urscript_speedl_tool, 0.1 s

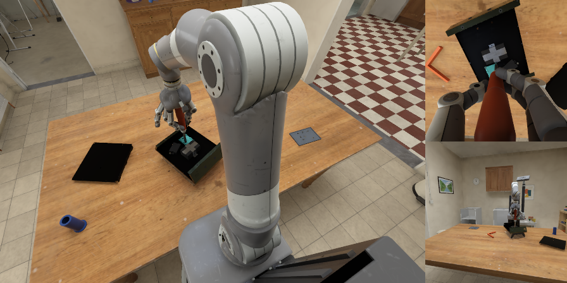R -134 531 526, 1 100 1, -90 1 -44, 18, tips 0 -23 175, 30 7 178, 0 19 177, -30 94 176. Base. Camera 775, 0 79 62, 100 0 0

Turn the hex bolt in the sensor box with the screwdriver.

speedl(in_tool([0.022, 0.151, -0.019, 0.00, 0.00, 0.00]), a=5)
rq_move(249)
set_thumb([0.000, 0.000, 0.000])
set_index([0.000, 0.000, 0.000])
set_middle([0.000, 0.000, 0.000])
set_ring([0.000, 0.000, 0.000])
set_base([0.000, 0.000, 0.00])
